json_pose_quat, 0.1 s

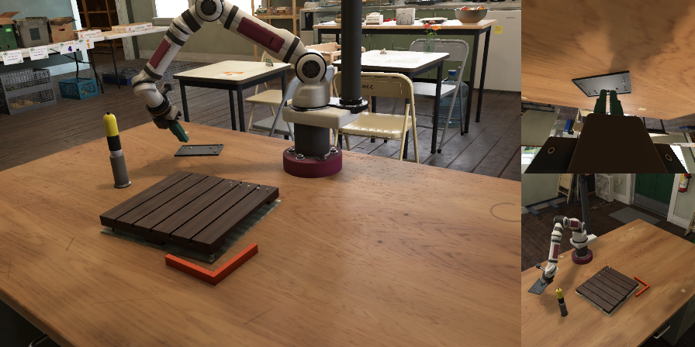R 130 -399 68, -57 -12 -81, 20 -98 1, 6. Camera 1049 673 506, -71 -59 -38, -62 78 -7
{"arm": {"position": [0.130, -0.399, 0.068], "rotation": [0.034, 0.948, 0.095, -0.303], "gripper": 0.006}}

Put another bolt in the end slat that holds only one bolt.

{"arm": {"position": [0.151, -0.381, 0.093], "rotation": [0.009, 0.968, 0.029, -0.250], "gripper": 0.000}}
